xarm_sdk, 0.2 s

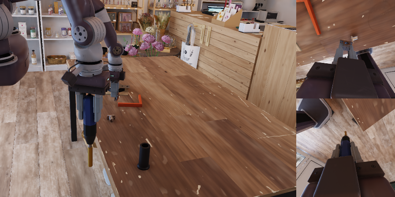R 300 -404 1071, 0 0 -100, 86 -50 0, 33. L 517 131 890, 0 0 -100, -51 -86 0, 19. Base. Camera 180 -1077 1426, 36 84 -40, 93 -36 7
right.set_servo_cartesian([300.2, -404.4, 1071.0, -179.9, -0.2, 59.8])
right.set_gripper_position(295)
left.set_servo_cartesian([517.4, 130.8, 890.1, -179.9, 0.0, -30.5])
left.set_gripper_position(173)
base.move(0.0, 0.0, 0.0)

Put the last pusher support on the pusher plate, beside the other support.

right.set_servo_cartesian([299.3, -403.6, 1072.7, -180.1, -0.2, 59.8])
right.set_gripper_position(203)
left.set_servo_cartesian([516.7, 131.4, 890.5, -179.9, 0.0, -30.5])
left.set_gripper_position(0)
base.move(10.0, 59.7, 0.0)
